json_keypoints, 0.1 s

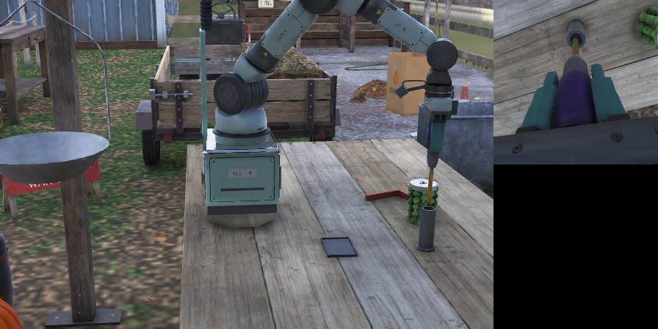R 464 -283 282, 0 0 -100, 15 99 0, 35. Camera -119 -1804 694, 7 96 -28, 100 -8 0
{"arm": {"points": [464.6, -283.4, 402.2, 460.2, -310.3, 282.2, 468.3, -256.4, 282.2]}}

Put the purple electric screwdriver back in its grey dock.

{"arm": {"points": [464.5, -283.3, 402.9, 460.8, -305.3, 283.0, 467.5, -261.2, 282.9]}}
